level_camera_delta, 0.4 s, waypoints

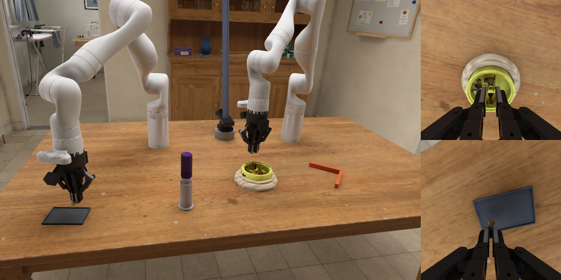R -370 505 745, 0 100 0, -98 0 21, 4. L 180 452 1018, 0 100 0, 90 0 43, 13. Camera 578, 2 39 92, 100 -4 0

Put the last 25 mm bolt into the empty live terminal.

R505494502500498500499 L501499499502495500500
